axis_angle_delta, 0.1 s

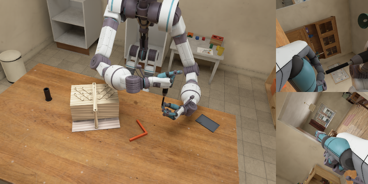R 554 342 444, -91 41 4, 41 91 1, 0, tips 84 118 99, 32 46 76, 7 44 71. L 626 315 226, 18 -93 31, -98 -20 -3, 0, tips 24 -50 133, 28 -65 135, 9 -56 79. Base. Camera 1587 381 1150, -74 -17 -65, -29 95 8

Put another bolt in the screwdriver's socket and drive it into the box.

right position: 0.1 -0.2 -0.2; rotation: -0.24 -0.96 0.13 0.4; thumb: 0.0 0.0 0.0; index: 0.0 0.2 -0.1; middle: 0.0 0.3 -0.3
left position: 0.0 0.0 0.0; gripper: 0.0; thumb: 0.1 -0.4 -0.2; index: 0.0 0.2 -0.1; middle: 0.0 0.0 0.0
